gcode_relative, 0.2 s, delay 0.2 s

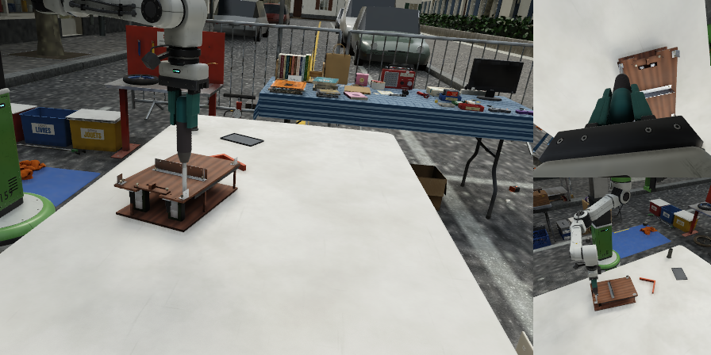R 771 -423 1023, 0 0 -100, -95 30 0, 32. Base. Camera 1051 -1332 1266, -9 93 -36, 99 13 7

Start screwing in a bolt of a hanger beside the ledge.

G91 G1 X1.0 Y0.3 Z0.0 A-0.1 B0.4 C19.3 S0.0
